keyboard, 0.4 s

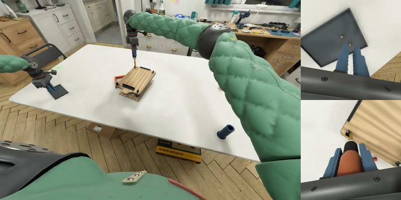R -117 388 783, -2 100 2, 34 3 -94, 34. L -692 550 553, 0 100 -1, 15 -1 -99, 11. Camera 604, 0 76 65, 100 0 0

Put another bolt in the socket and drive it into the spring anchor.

R> a1 f2 s2 e1 x34
